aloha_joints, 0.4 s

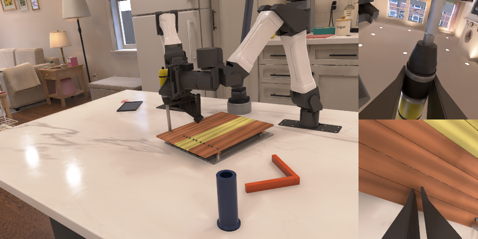R joints 45 -6 133 27 85 108, 264 -22 56, 25 36 -90, 84 38 39, 8. L joints 32 15 122 -47 33 0, 380 -69 178, 2 -100 0, 100 2 1, 31. Camera 1110 585 411, -73 -60 -32, -61 79 -10
[0.559, 0.264, 2.129, -0.826, 0.576, -0.002, 0.42, 0.777, -0.105, 2.329, 0.469, 1.489, 1.892, 0.11]

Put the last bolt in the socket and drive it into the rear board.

[0.559, 0.265, 2.126, -0.822, 0.576, -0.002, 0.35, 0.777, -0.105, 2.329, 0.469, 1.489, 1.892, 0.11]
